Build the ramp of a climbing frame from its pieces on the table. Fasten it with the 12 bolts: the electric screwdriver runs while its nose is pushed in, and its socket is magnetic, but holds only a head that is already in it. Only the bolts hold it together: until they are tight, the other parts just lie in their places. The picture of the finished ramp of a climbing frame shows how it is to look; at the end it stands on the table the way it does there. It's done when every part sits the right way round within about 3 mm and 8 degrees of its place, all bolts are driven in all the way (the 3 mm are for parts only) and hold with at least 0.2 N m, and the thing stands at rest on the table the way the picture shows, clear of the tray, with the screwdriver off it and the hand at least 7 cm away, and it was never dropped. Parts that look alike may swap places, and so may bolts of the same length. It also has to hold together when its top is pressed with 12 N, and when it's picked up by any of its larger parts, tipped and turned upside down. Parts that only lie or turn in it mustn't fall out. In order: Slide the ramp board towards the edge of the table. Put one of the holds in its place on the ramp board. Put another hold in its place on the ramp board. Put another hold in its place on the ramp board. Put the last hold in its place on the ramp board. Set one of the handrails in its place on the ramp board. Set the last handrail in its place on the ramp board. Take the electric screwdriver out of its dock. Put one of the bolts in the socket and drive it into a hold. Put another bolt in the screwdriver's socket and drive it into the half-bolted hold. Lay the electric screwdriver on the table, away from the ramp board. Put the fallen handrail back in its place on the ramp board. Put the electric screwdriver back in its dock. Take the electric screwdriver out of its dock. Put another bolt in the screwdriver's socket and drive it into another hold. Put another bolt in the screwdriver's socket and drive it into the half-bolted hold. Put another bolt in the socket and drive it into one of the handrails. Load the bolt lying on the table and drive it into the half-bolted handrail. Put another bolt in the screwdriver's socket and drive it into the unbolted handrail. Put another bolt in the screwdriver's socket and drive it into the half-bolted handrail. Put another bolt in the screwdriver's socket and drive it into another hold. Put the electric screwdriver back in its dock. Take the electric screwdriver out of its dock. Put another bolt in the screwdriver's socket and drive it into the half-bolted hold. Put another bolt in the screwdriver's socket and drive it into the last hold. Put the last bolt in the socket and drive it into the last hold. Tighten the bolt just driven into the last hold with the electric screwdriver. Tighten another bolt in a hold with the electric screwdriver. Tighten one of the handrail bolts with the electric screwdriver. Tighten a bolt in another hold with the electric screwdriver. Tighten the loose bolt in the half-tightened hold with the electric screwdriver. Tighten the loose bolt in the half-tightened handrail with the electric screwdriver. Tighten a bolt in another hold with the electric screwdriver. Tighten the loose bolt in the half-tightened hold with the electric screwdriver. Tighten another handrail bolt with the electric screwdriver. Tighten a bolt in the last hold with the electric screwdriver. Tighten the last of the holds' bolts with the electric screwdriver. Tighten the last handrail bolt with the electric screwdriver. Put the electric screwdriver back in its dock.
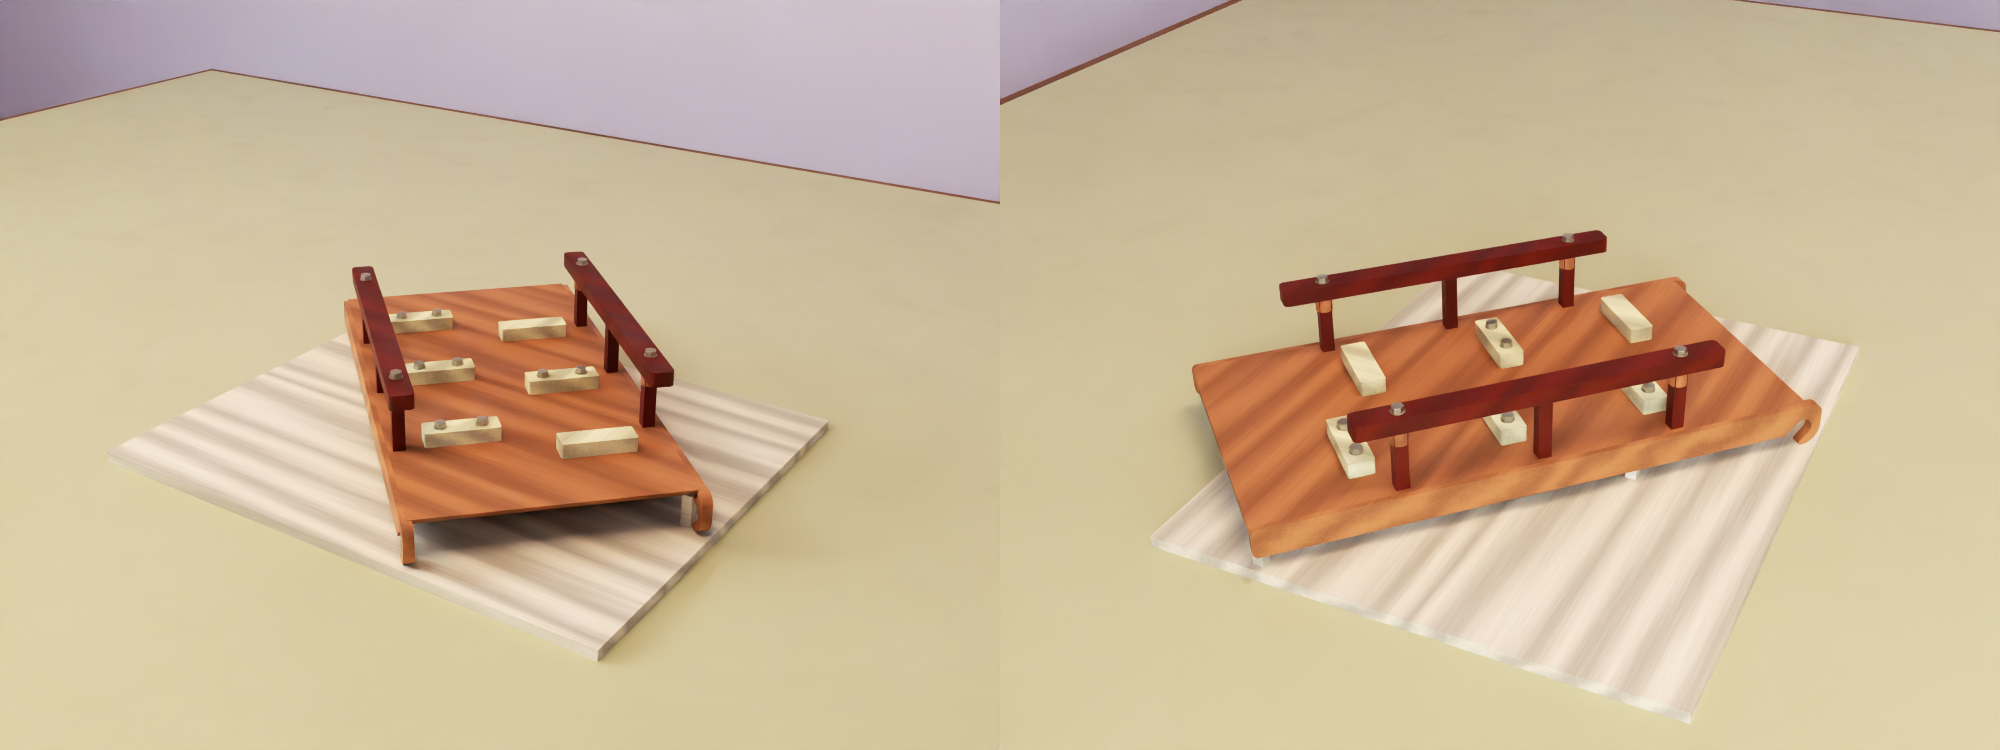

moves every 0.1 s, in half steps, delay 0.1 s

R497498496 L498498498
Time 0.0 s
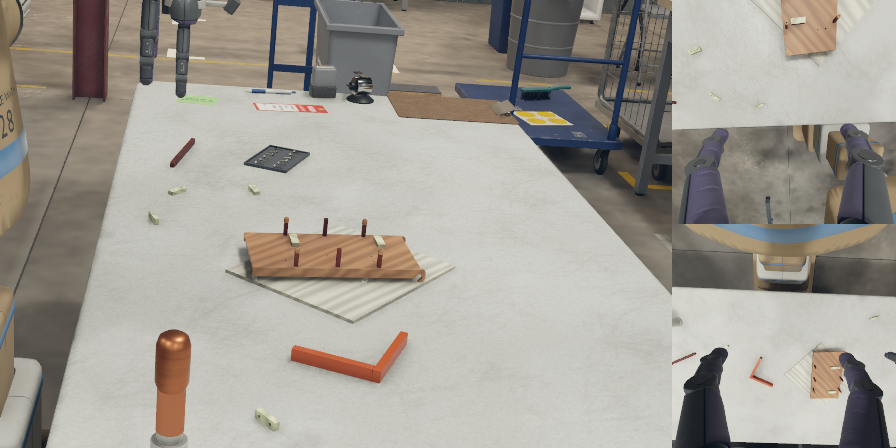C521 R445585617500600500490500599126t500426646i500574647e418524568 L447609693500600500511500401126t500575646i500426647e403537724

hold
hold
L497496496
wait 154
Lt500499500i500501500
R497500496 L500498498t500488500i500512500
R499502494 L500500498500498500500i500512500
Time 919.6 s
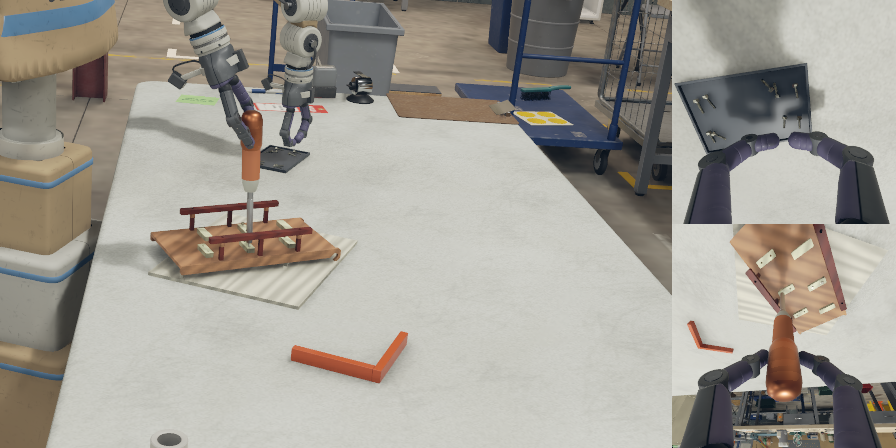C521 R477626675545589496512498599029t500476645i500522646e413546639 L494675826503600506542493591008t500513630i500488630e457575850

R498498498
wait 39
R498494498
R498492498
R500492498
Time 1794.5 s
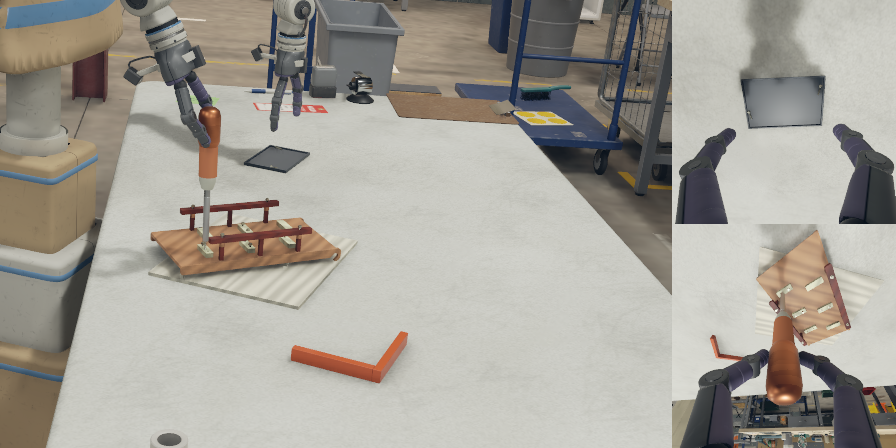C521 R461624667544590496514498599029t500477645i500522645e405542628 L488657818500600500532500595114t500566646i500435646e457567855

R498490500
R498490498
R499490494
R500490490
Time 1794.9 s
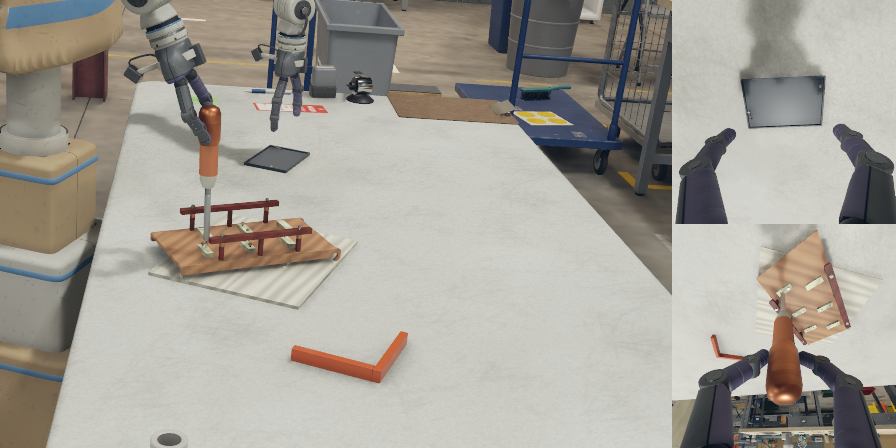C521 R461623667544590496514498599029t500477645i500522645e405542628 L488657818500600500532500595114t500566646i500435646e457567856

hold
hold
hold
R498496500
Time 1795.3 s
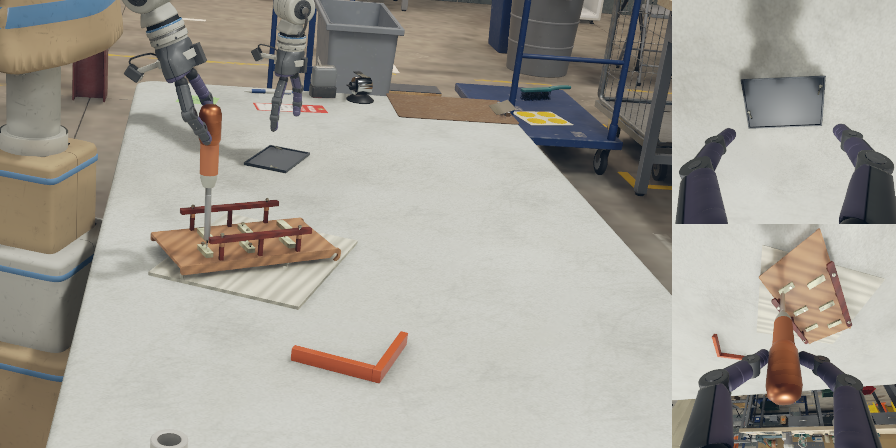C521 R461623666544590496514498599029t500477645i500522645e404541627 L488657818500600500532500595114t500566646i500435646e457567856

hold
hold
hold
hold
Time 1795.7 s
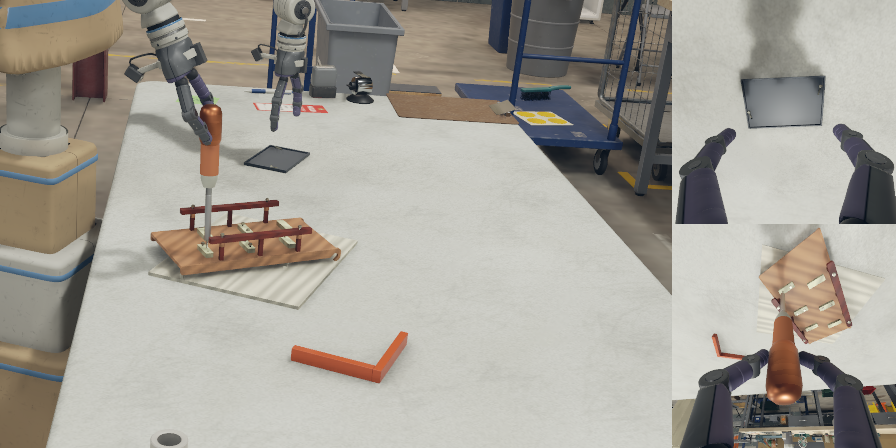C521 R462623666544590496514498599029t500477645i500522645e404541627 L488657818500600500532500595114t500566646i500435646e457567856

hold
hold
hold
hold
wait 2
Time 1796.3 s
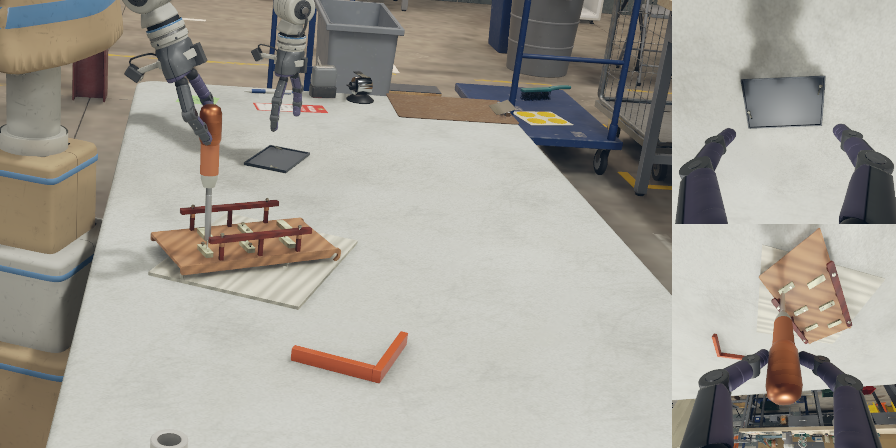C521 R461623666544590496514498599029t500477645i500522645e404541627 L488657818500600500532500595114t500566646i500435646e457567856

hold
hold
hold
hold
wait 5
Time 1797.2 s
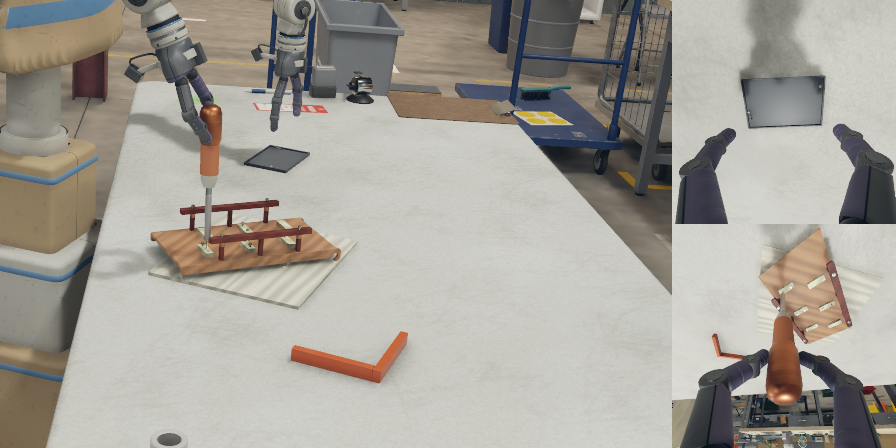C521 R461623666544590496514498599029t500477645i500522645e404541627 L488657818500600500532500595114t500566646i500435646e457567856

hold
hold
hold
hold
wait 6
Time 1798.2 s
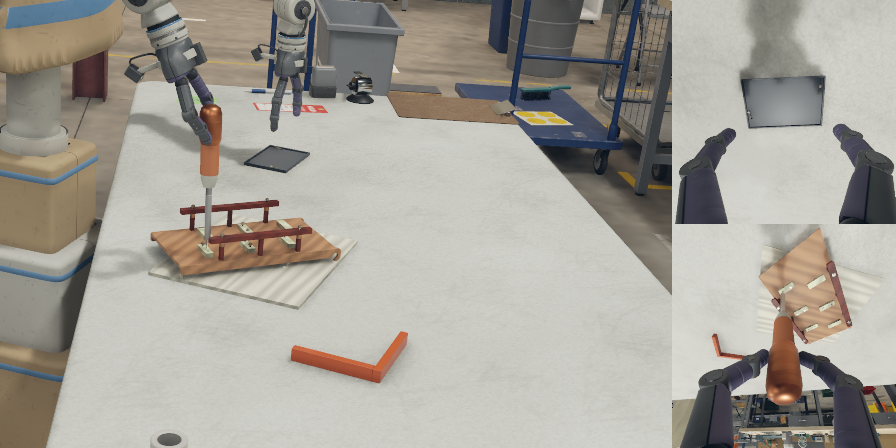C521 R461623666544590496514498599029t500477645i500522645e404541627 L488657818500600500532500595114t500566646i500435646e457567856

hold
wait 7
R498496500
R498498500
hold
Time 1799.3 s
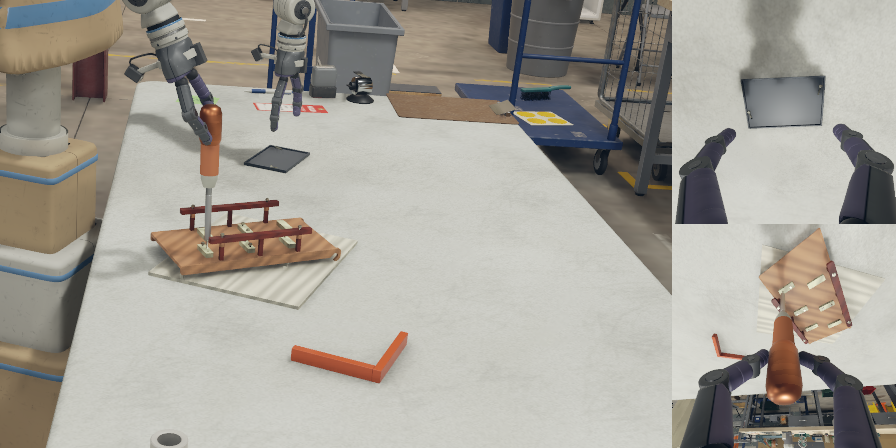C521 R461623666544590496514498599029t500477645i500522645e404541627 L488657818500600500532500595114t500566646i500435646e457567856

R498498500
R498498500
hold
R498498498
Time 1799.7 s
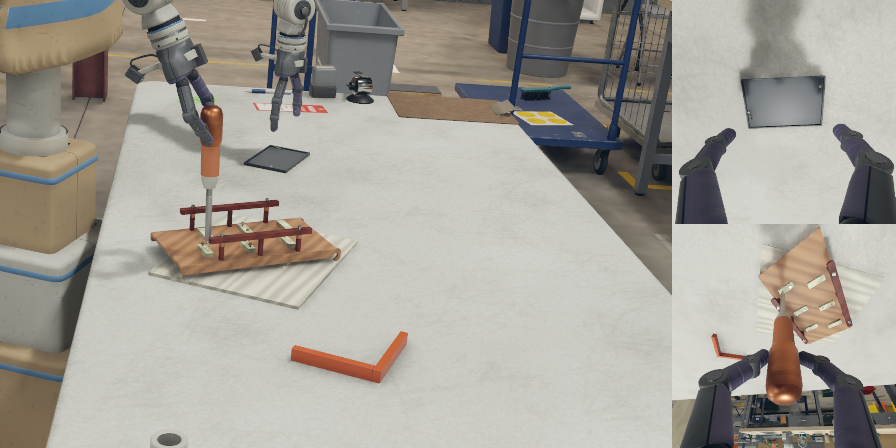C521 R462623666544590496514498599029t500477645i500522645e404542627 L488657818500600500532500595114t500566646i500435646e457567856

R498498498
R496500499
R496500501
hold
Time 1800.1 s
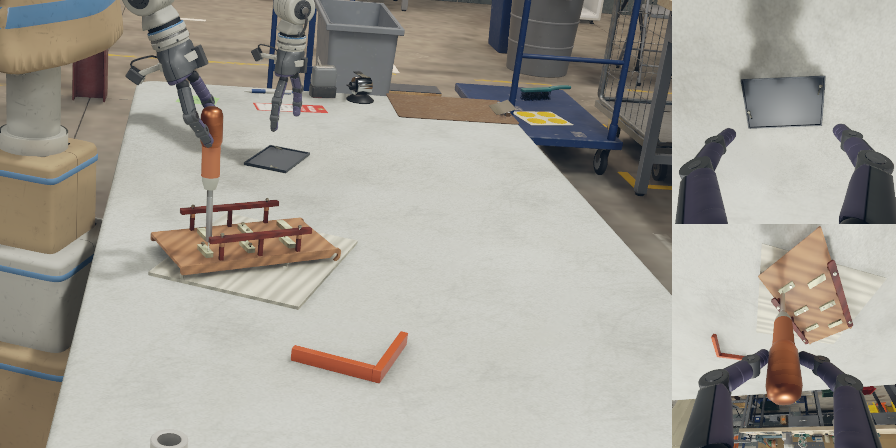C521 R462624666544590496514498599029t500477645i500522645e404542627 L488657818500600500532500595114t500566646i500435646e457567856

R498498500
hold
hold
hold
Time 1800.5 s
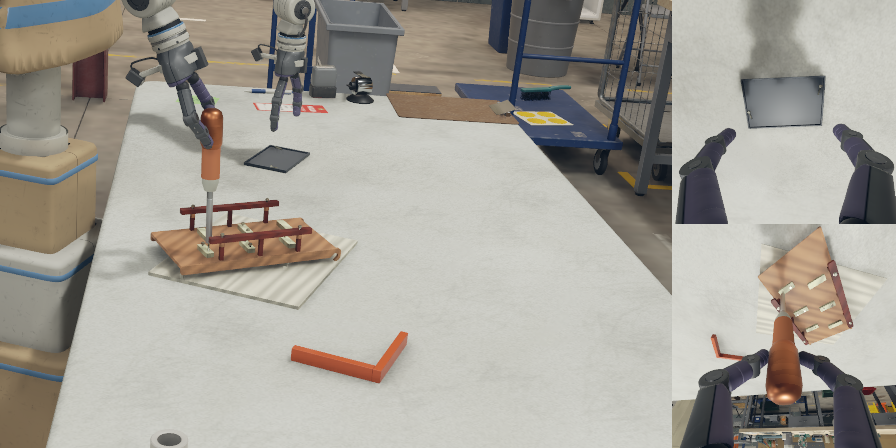C521 R462624666544590496514498599029t500477645i500522645e404543627 L488657818500600500532500595114t500566646i500435646e457567856

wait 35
R498498500
hold
hold
hold
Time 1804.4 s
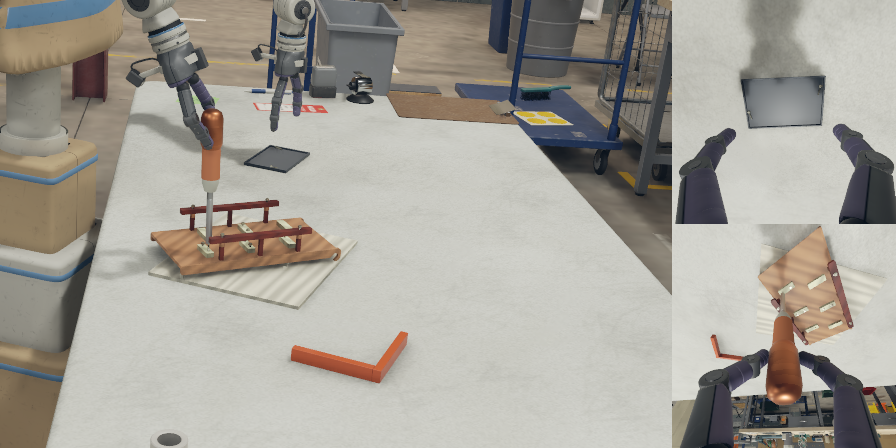C521 R462624666544590496514498599029t500477645i500522645e404543627 L488657818500600500532500595114t500566646i500435646e457567856

R496496499
hold
hold
hold
hold
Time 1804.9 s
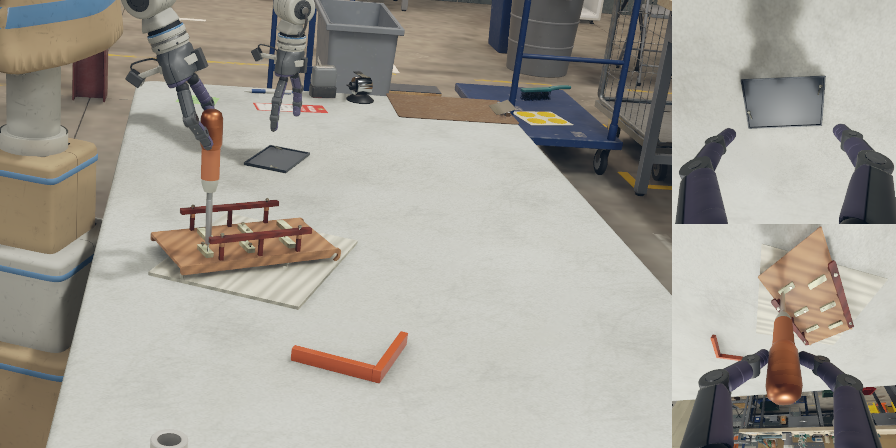C521 R462624666544590496514498599029t500477645i500522645e404543627 L488657818500600500532500595114t500566646i500435646e457567856

hold
hold
hold
hold
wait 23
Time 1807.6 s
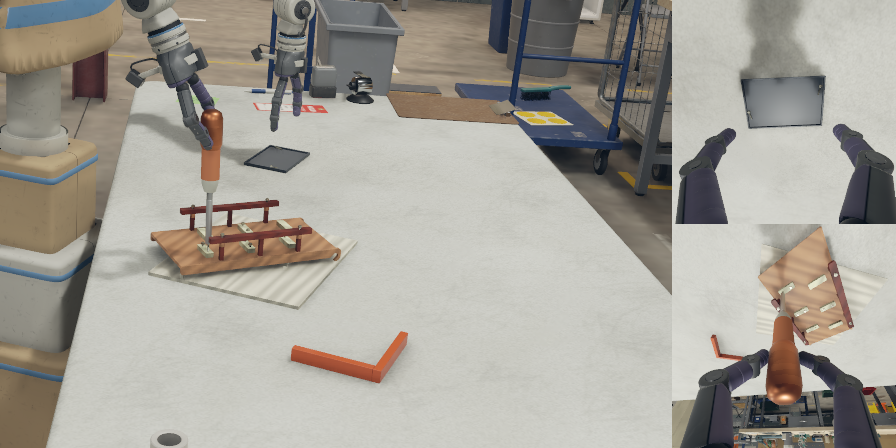C521 R462625666544590496514498599029t500477645i500522645e404543627 L488657818500600500532500595114t500566646i500435646e457567856

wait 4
R496500499
R496504499
R496504499
R498502498
